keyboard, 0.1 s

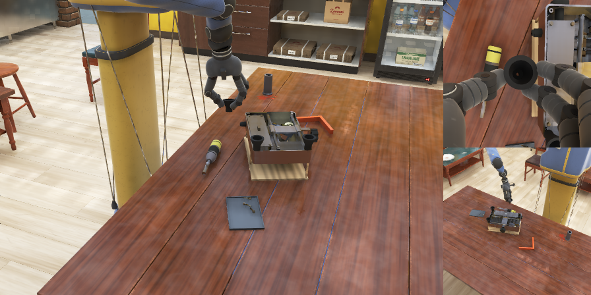R 24 550 1306, 11 96 26, 99 -11 -4, 25, tips 0 -23 176, 15 32 178, -15 16 177. Base. Camera 757, 0 48 87, 100 -1 0

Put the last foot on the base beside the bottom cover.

> d14 f3 w15 i3 e2 j1 x15
